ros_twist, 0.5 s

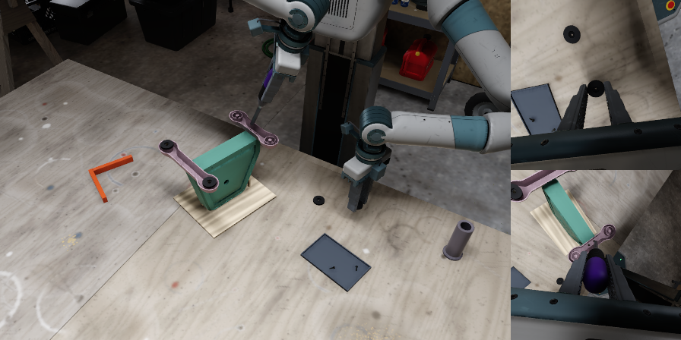R 462 28 342, -11 -37 -92, -84 -46 29, 33. L 418 284 58, 0 0 -100, -96 29 0, 31. Base. Camera 1258 484 976, -61 -37 -70, -53 85 0

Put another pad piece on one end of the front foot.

right_twist: {linear: {x: 0.047, y: -0.082, z: 0.077}, angular: {x: 0.23, y: -0.07, z: 0.00}}
right_gripper: {position: 0.023}
left_twist: {linear: {x: 0.037, y: -0.161, z: 0.145}, angular: {x: 0.00, y: 0.00, z: 0.00}}
left_gripper: {position: 0.000}
cmd_vel: {linear: {x: 0.000, y: 0.000}, angular: {z: 0.000}}
